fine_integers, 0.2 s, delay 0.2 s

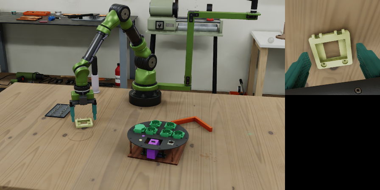R 321 -230 793, 0 0 -100, -37 93 0, 84. Camera 1726 242 1466, -92 -14 -36, -15 99 1
32054,-23028,79308,-5991,30836,32,8434

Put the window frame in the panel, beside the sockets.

32117,-23056,79043,-5999,30838,-33,8434
